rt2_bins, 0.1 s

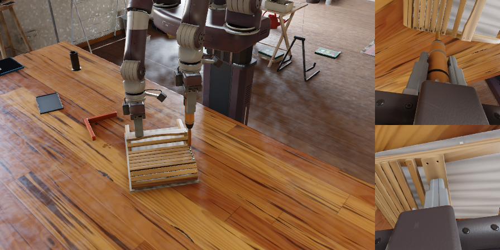R 476 83 93, 9 12 -99, -60 -79 -15, 0. L 399 246 239, 0 -1 -100, -59 -80 0, 30. Base. Camera 1098 860 825, -61 -54 -58, -67 75 0

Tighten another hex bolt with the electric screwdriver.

0 128 128 128 128 128 128 254 128 128 127 128 128 128 202 128 128 128
